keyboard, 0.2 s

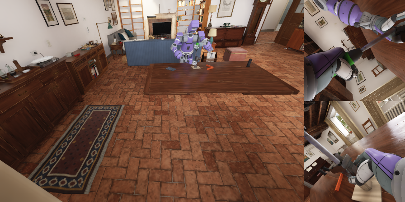R 650 718 1957, 95 26 16, 16 -1 -99, 30, tips 15 24 124, 21 68 125, 4 69 126, -12 68 122. L 616 505 1917, -33 10 -94, 94 -8 -34, 0, tips 14 -39 123, 18 -47 124, 6 -40 76, -10 -38 73. Base. Camera 1571, -3 59 81, 100 5 0

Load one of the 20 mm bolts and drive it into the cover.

R> x15 L> f1 s1
